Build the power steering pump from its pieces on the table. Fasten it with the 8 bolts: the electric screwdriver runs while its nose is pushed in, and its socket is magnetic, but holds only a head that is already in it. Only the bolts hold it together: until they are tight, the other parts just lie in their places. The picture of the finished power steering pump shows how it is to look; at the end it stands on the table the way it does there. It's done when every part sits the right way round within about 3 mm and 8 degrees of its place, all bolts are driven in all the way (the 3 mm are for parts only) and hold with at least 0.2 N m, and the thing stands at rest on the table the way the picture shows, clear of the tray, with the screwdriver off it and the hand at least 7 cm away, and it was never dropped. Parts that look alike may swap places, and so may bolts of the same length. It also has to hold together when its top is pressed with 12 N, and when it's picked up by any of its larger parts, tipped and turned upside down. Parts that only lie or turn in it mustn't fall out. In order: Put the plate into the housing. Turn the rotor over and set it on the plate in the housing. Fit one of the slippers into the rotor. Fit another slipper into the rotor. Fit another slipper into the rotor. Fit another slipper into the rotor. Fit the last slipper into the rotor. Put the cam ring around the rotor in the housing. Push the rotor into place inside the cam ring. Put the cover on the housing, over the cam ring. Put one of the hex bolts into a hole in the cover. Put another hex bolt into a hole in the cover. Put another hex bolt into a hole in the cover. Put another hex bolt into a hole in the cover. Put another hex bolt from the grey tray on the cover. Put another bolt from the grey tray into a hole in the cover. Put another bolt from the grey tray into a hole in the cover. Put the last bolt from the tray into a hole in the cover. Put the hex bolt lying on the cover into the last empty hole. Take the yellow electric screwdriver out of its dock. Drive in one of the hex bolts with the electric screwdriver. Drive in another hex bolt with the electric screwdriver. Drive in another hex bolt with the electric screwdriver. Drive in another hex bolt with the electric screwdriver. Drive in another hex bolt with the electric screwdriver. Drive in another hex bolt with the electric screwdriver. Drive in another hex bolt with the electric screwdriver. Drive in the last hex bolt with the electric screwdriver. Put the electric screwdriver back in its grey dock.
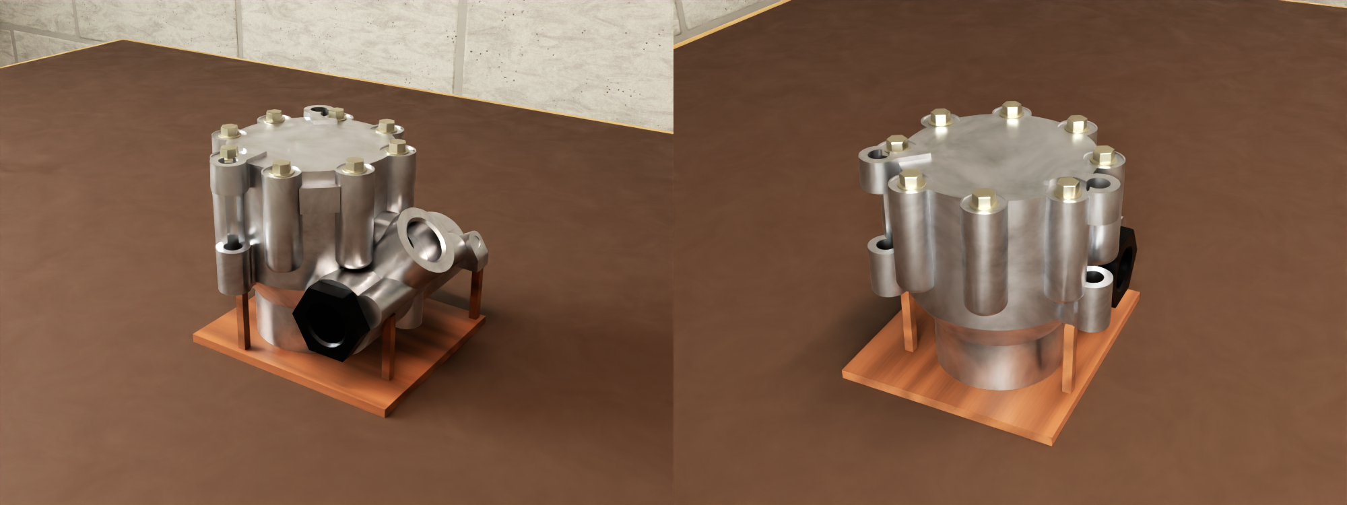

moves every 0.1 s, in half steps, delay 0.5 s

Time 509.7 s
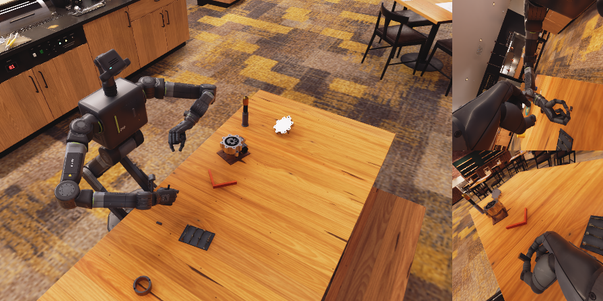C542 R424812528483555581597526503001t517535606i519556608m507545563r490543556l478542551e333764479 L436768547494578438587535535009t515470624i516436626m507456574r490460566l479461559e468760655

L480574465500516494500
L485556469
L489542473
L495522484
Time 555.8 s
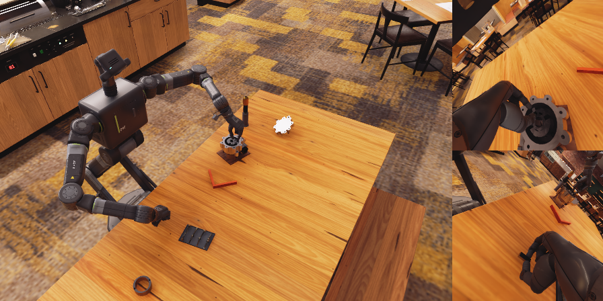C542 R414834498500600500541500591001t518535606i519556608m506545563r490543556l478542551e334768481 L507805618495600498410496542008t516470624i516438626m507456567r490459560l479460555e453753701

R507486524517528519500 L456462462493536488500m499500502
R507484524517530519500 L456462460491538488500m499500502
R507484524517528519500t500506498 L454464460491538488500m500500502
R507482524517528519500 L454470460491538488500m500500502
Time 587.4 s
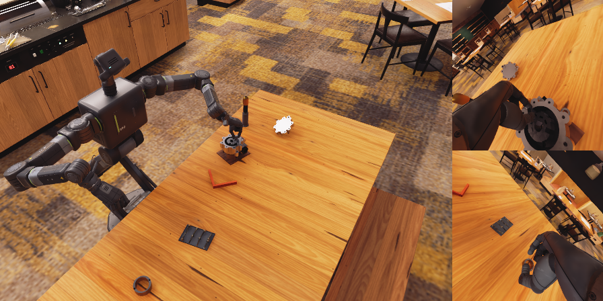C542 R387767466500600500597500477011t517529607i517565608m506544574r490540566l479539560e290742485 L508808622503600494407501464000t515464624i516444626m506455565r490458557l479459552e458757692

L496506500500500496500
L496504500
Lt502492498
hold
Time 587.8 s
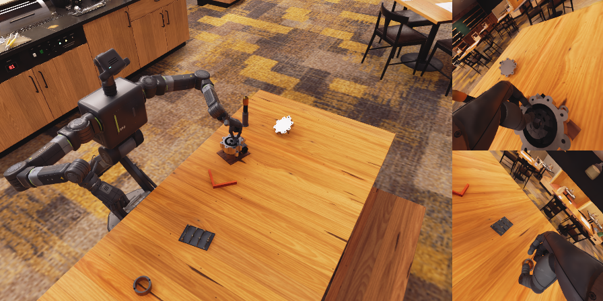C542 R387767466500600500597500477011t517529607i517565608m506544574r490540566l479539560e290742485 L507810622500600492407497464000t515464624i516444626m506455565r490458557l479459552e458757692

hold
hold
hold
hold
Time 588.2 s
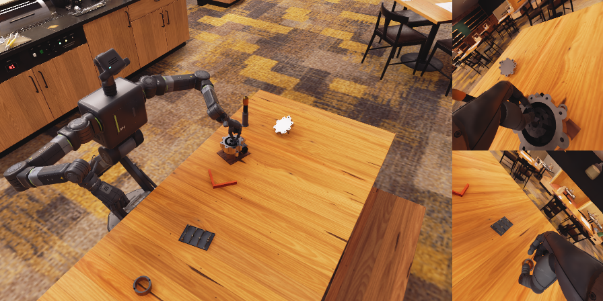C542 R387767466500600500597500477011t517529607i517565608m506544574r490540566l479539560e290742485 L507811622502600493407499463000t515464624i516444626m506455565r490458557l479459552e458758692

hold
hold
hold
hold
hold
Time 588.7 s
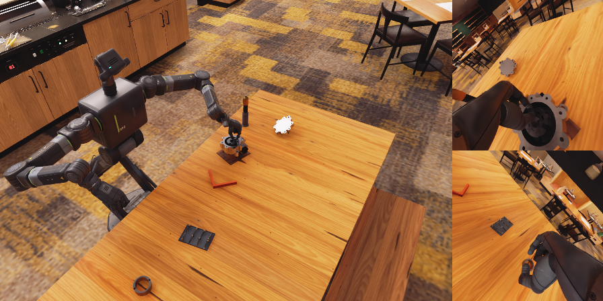C542 R387767466500600500597500477011t517529607i517565608m506544574r490540566l479539560e290742485 L507811622501600493407499464000t515464624i516444626m506455565r490458557l479459552e458758692

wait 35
Li501507498
hold
hold
Lt501492497i501508497
hold
hold
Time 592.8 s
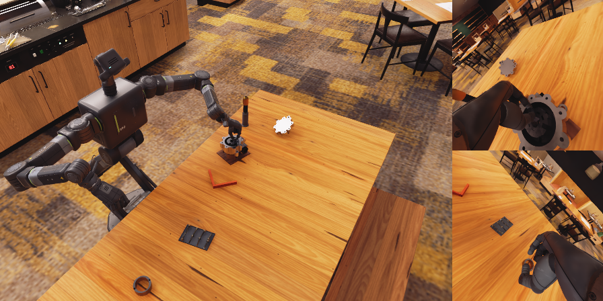C542 R387767466500600500597500477011t517529607i517565608m506544574r490540566l479539560e290742485 L507811622502600493407499464000t515464624i516444626m506455565r490458557l479459552e458758692

Li501508498
hold
hold
Li501509497
hold
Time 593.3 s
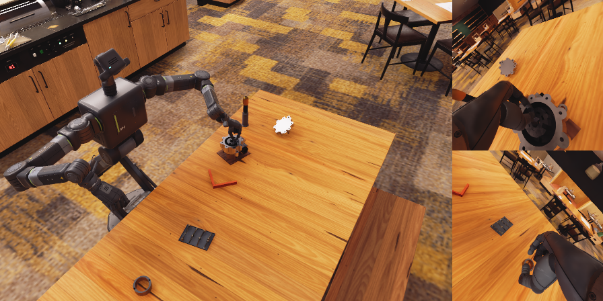C542 R387767466500600500597500477011t517529607i517565608m506544574r490540566l479539560e290742485 L507811622501600493407499464000t516464624i516443626m506455565r490458557l479459552e458758692

hold
hold
hold
hold
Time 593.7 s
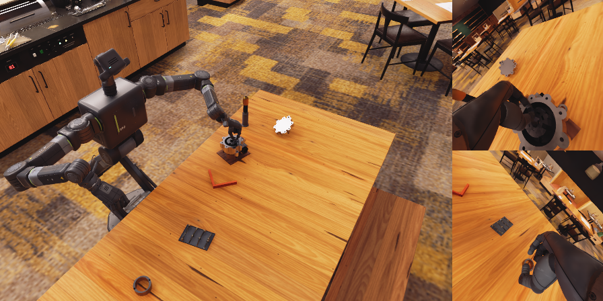C542 R387767466500600500597500477011t517529607i517565608m506544574r490540566l479539560e290742485 L507811622502600493407499464000t516463624i516443626m506455565r490458557l479459552e458758692

Lt500492498
hold
hold
hold
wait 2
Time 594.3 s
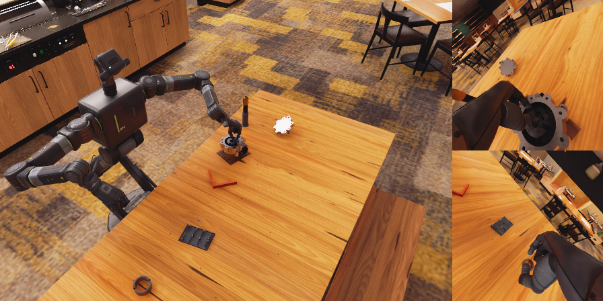C542 R387767466500600500597500477011t517529607i517565608m506544574r490540566l479539560e290742485 L507811622502600493407499464000t515464624i516443626m506455565r490458557l479459552e458758692

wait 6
Lt501495499i501505499
Lt500499500i500501500
L498498502t500501500i500499500
L498494502t500502500e502490502
L498488502t500502500i500498500
L502478502t500502500i499497500
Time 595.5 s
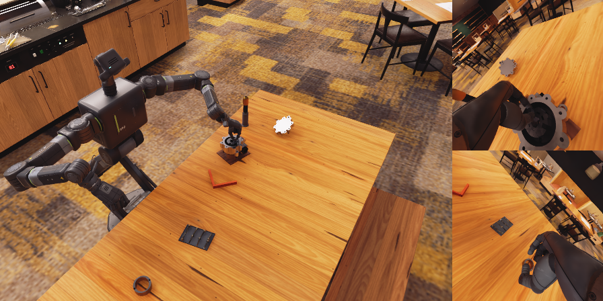C542 R387767466500600500597500477011t517529607i517565608m506544574r490540566l479539560e290742485 L507811622502600493407499464000t515464624i516443626m506455565r490458557l479459552e458758692

L502472500t500506499i499493499m500500502r500500502l500501502
L502466502t500504500m500499504r500501504l500502503
L500468500i499496499m500501506l501502503
L500480502i500499500m500500504r500500504l501502503
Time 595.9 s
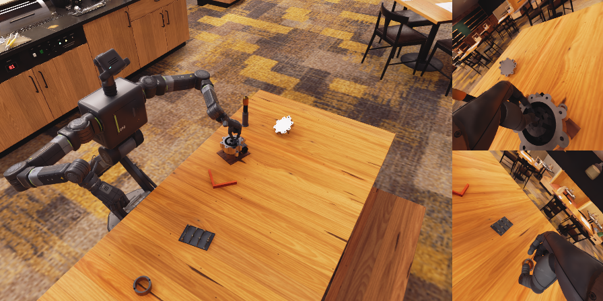C542 R387767466500600500597500477011t517529607i517565608m506544574r490540566l479539560e291742485 L507810622502600493407499464003t515466625i516442626m506455565r490458557l479459552e458756692

hold
Lm500500502r500500502l500500502
Lr500500502
Lm500500502l500500501
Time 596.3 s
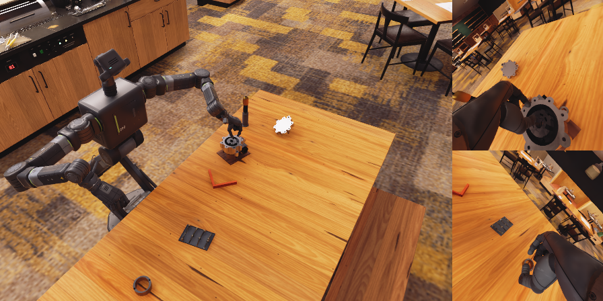C542 R387767466500600500597500477011t517529607i517565608m506544574r490540566l479539560e291742485 L507804622502600492407499463011t515471624i515435625m506455569r490459561l479461555e458755693

Lm500500502l500500501
Lr500501501
Lm500501501l500499501
hold
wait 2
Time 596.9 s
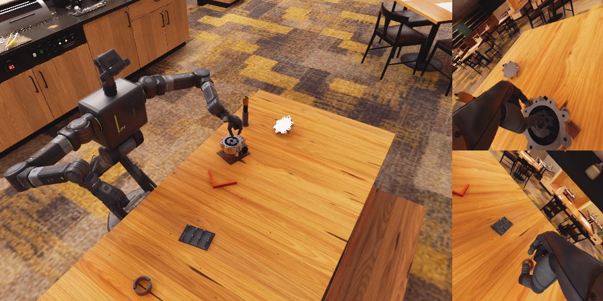C542 R387767466500600500597500477011t517529607i517565608m506544574r490540566l479539560e291742485 L507803622502600493407499464011t515471625i515435625m506456574r490459565l479462559e458755693

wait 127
B500498500
B501491500
B503481500
B504472501
B505463501
B506455501
B507448500
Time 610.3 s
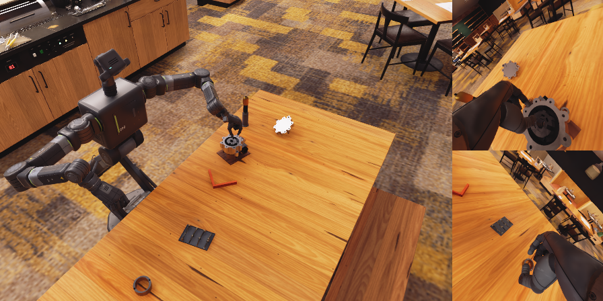C542 R387766466500600499597500477011t517529607i517565608m506544574r490540566l479539560e290742484 L507804622501600492407498464010t515471625i515435625m506456574r490460566l479461559e457755692

B507443501
B508439501
B509435501
B509433501
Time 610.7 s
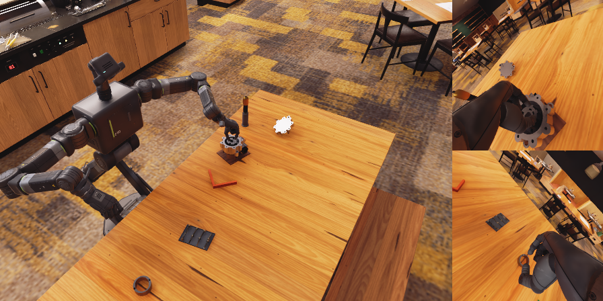C542 R381767452500600499597500477011t517529607i517565608m506544574r490540566l479539560e284742471 L500803608501600492407499463010t515471625i515435625m506456574r490460566l479461559e451755678

B509433501
B509434501
B508437501
B507441501
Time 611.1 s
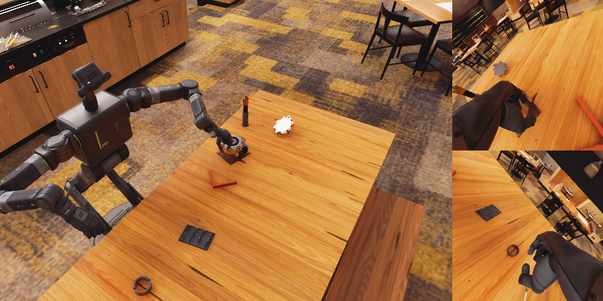C542 R370767430500600499597500477011t517529607i517565608m506544574r490540566l479539560e273742447 L489803586501600492407499463010t515471625i515435625m506456574r490460566l479461559e440755656

B507445501
B507452501
B506460501
B504468500
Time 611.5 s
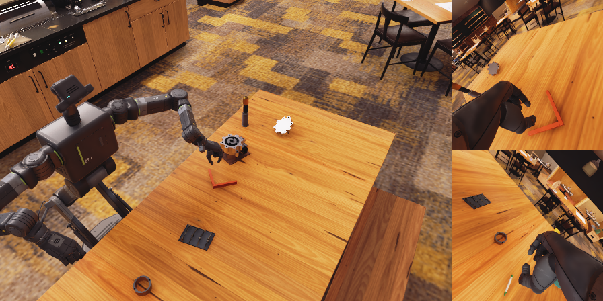C542 R358767404500600500597500478011t517529607i517565608m506544574r490540566l479539560e262742422 L477803560502600493407499463010t515471625i515435625m506456574r490460566l479461559e428755631

B503476500
B502486500
hold
hold
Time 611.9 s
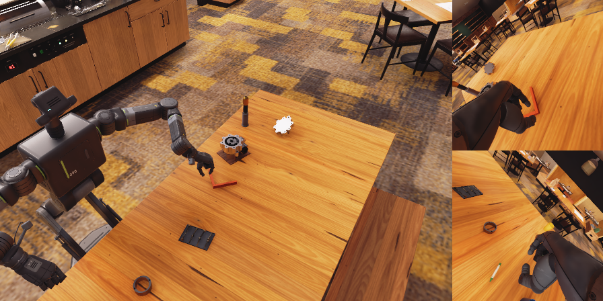C542 R350767385500600500598500478011t517529607i517565608m506544574r490540566l479539560e254742403 L468803542502600493407499463010t515471625i515435625m506456574r490460566l479461559e419755613

hold
hold
hold
hold
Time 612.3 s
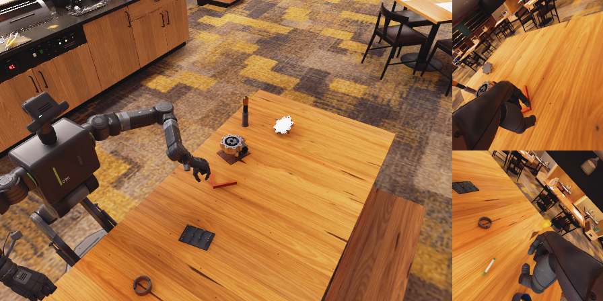C542 R347767379500600500598500478011t517529607i517565608m506544574r490540566l479539560e251742397 L465803536502600493407499463010t515471625i515435625m506456574r490460566l479461559e416755607

hold
hold
R500498502
hold
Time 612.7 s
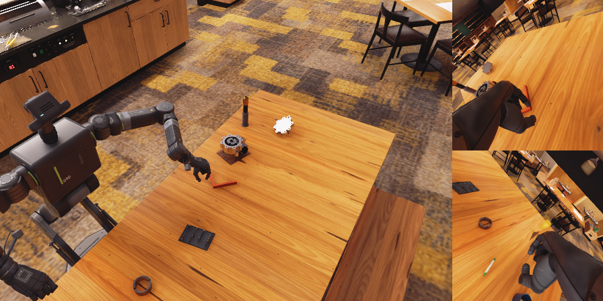C542 R348767380500600500598500478011t517529607i517565608m506544574r490540566l479539560e251742397 L466803537502600493407499463010t515471625i515435625m506456574r490460566l479461559e416755607

hold
hold
hold
hold
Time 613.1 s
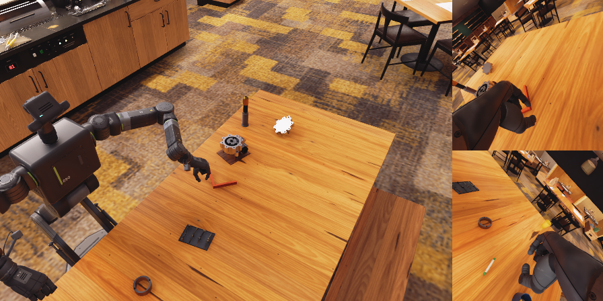C542 R347767380500600500598500478011t517529607i517565608m506544574r490540566l479539560e251742397 L466803536502600493407499463010t515471625i515435625m506456574r490460566l479461559e416755606

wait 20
Lt500504501i500494502m499500505
Lt500516502i501482502m499496521
Lt500530500i504470500m498475542
Lt501534498i506468498m499451544
Lt501525497i506479497m500443526
Li505489498m502465506
Lm502483499
hold
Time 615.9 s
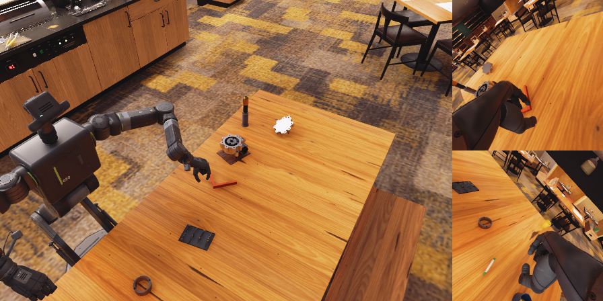C542 R347767379500600500598500478011t517529607i517565608m506544574r490540566l479539560e251742397 L466803536502600493407499463028t515481626i516422628m506455590r490460566l479461559e416755606

hold
hold
hold
hold
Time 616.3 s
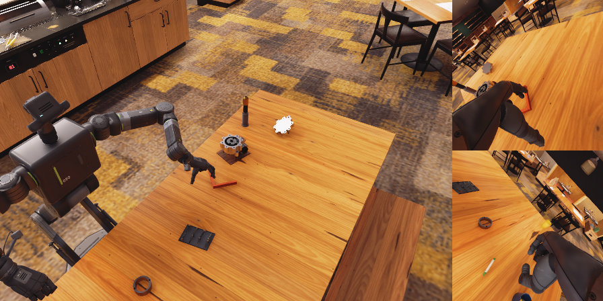C542 R347767379500600500598500478011t517529607i517565608m506544574r490540566l479539560e251742397 L466803536502600493407499463096t516511623i523394624m505398625r490460566l479461559e416755606

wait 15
L500494500
L498472500
L494452494500504500500
L481456467500516500500
L469478438502528500500t499493501i500503501m500503500
L460500416502538498500t499492501i500506501m500505500
L460512412502540498500i500505500m500505500
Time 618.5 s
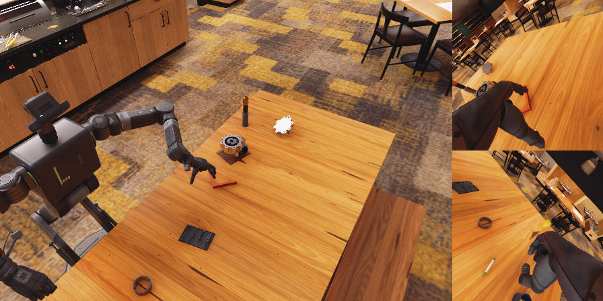C542 R347767379500600500598500478011t517529607i517565608m506544574r490540566l479539560e251742397 L466803536502600493407499463096t516512623i524395625m506394625r490460566l479461559e416754606

L458518410500542498500t500498500i500501499m500505500e518510457
L458516410500542498500i500497498m500505500
L454516408500542498500i500496498m500503500
L452518410502542500500t500498500i500493498
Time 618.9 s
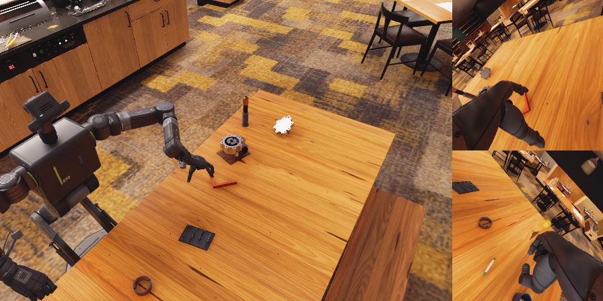C542 R347767380500600500598500478011t517529607i517565608m506544574r490540566l479539560e251742397 L461796528501600493403499475096t515508624i524397625m506395625r490460566l479461559e419754602

L452518410502542500500t500493501i500495499m500503500r500500498l500500499
L456518412500542500500t500492501i500497499r500500497l501500497e513510445
L456518412500540498500t500502500i500502499m500499500r500500501l500500501
L456516412500540498500i501499499m500498500
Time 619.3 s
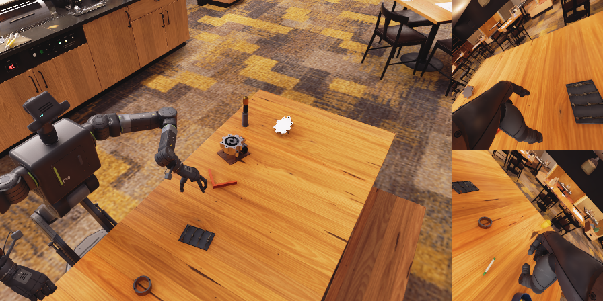C542 R347767379500600500598500478011t517529607i517565608m506544574r490540566l479539560e251742397 L453799511501600494400501503086t515504624i523405627m506402625r490460566l479461559e422757593

L456514412500542498500i501499499l500500502
L456514412500542500500i500500499e505508438
L456516412500542500500t500501500i500502500
L456518412500542498500i500501500
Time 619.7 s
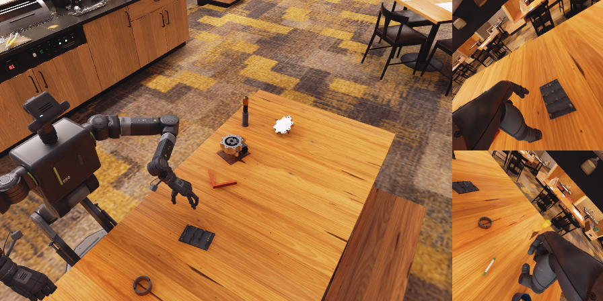C542 R347767379500600500598500478011t517529607i517565608m506544574r490540566l479539560e251742397 L444803493499600496405500531080t515498625i523401626m506405625r490460564l479461558e425759581

L454518412500542498500
L456514414500540498500e495504430
L456512414500540498500
L456512414500540498500
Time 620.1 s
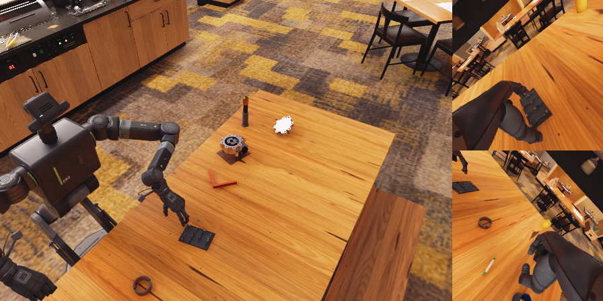C542 R347767379500600500598500478011t517529607i517565608m506544574r490540566l479539560e251742397 L435807475499600497417501556086t515503624i524402625m506403625r490460566l479461560e426761568

L454514414500542500500
L454514414500542500500
L454514414500542498500e474498421
L452516412500540498500
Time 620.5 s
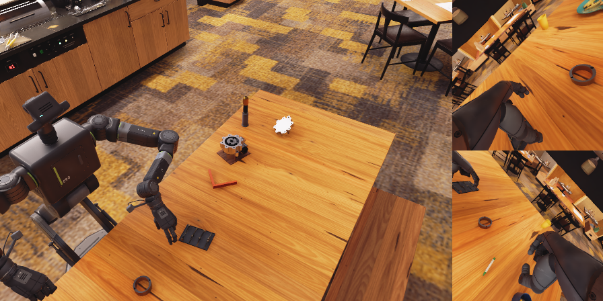C542 R347767379500600500598500478011t517529607i517565608m506544574r490540566l479539560e251742397 L427810457499600498436501577086t515504625i524403625m506403625r490460566l479461560e425763554

L454516412500540498500
L456522416500540500500
L467534432500532500500
L476552455500520500500
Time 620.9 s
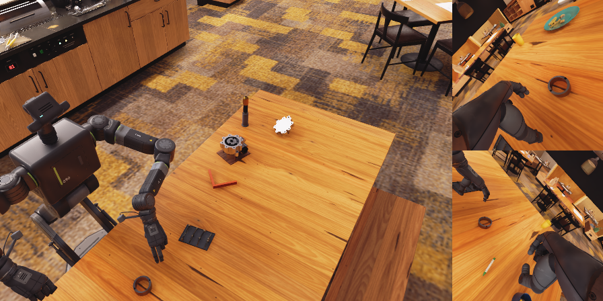C542 R347767379500600500598500478011t517529607i517565608m506544574r490540566l479539560e251742397 L418813440499600500461500592086t515504625i524403625m506403625r490460566l479461560e421764539

L489558481500510498500
L496550496
L500528502498500500500
hold
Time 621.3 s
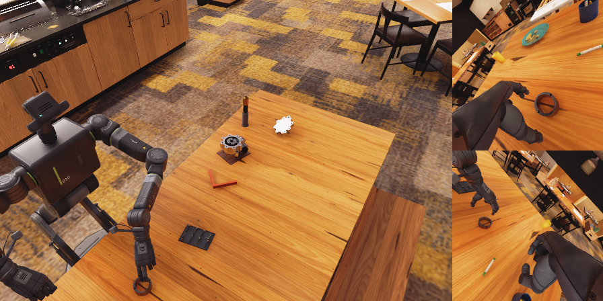C542 R347767379500600500598500478011t517529607i517565608m506544574r490540566l479539560e251742397 L409818422500600501487499599086t515504625i524403625m506403625r490460566l479461560e413765523

hold
L500498502
hold
L500498504
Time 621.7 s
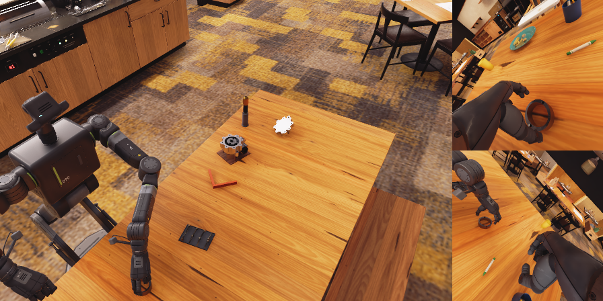C542 R347767379500600500598500478011t517529607i517565608m506544574r490540566l479539560e251742397 L407828418501600501494499600086t515504625i524403625m506403625r490460566l479461560e408770520

hold
hold
hold
hold
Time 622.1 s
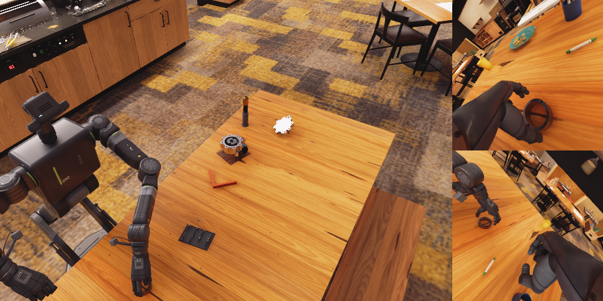C542 R347767379500600500598500478011t517529607i517565608m506544574r490540566l479539560e251742397 L407829418500600501494499600086t515504625i524403625m506403625r490460566l479461560e408770520

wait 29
L500500502
L500512502
L498522504
L498526504
L500524506e498508498
L500522506
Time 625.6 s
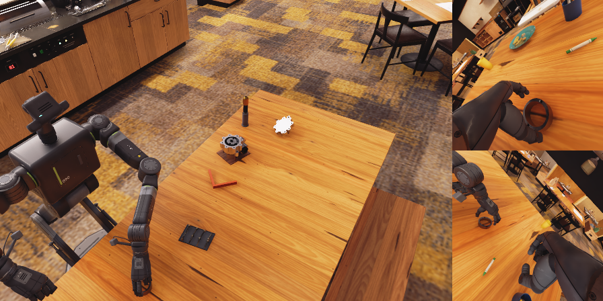C542 R347767379500600500598500478011t517529607i517565608m506544574r490540566l479539560e251742397 L407829418500600501494499600086t515504625i524403625m506403625r490460566l479461560e408770520

L502516504
L500506502
hold
Li500501500m500502500
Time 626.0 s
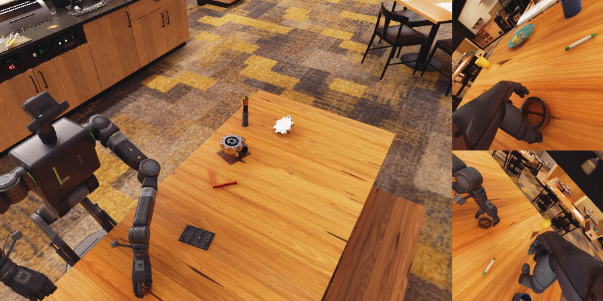C542 R347767379500600500598500478011t517529607i517565608m506544574r490540566l479539560e251742397 L407834418500600501494499600086t515504625i524403625m506403625r490460566l479461560e407773520

Lt500496500i500505500m500505500
Li500505500m500505500
Lt500496500i500505500m500505500
Lt500496500i500505500m500505500
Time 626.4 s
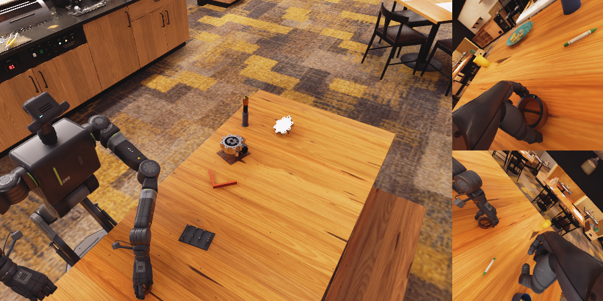C542 R347767379500600500598500478011t517529607i517565608m506544574r490540566l479539560e251742397 L407836418500600501494499600086t515504625i524403625m506403625r490460566l479461560e407773520

Lt500496500i500505500m500505500
Lt500496500i500501500m500505500
Lt500500499i500501500m500501500
Lt500493500i500504500m500503500r500500499l500500499
Lt500486500i499508500m500506499r500500497l500500497
